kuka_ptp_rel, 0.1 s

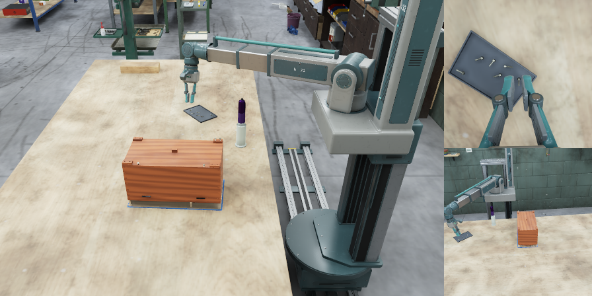R joints 31 86 130 130 14 -91 74, 676 -318 68, 7 24 -97, 96 -27 0, 11. Torso joints 605. Base. Camera 527 1374 899, 0 -84 -55, -100 0 0

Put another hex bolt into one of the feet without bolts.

PTP_REL {A1 0.00, A2 -0.09, A3 0.0, A4 0.0, A5 0.00, A6 0.09, A7 -0.02}
